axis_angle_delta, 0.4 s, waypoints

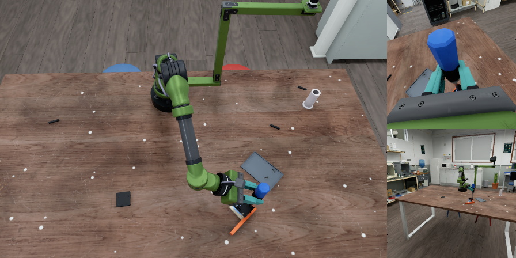R 531 289 182, 12 89 -45, 99 -14 -1, 33. Camera 773 56 1013, -51 4 -86, 4 100 2

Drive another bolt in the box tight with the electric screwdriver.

position: 0.0 -0.1 -1.2; rotation: -0.84 -0.44 -0.32 1.0; gripper: 0.0
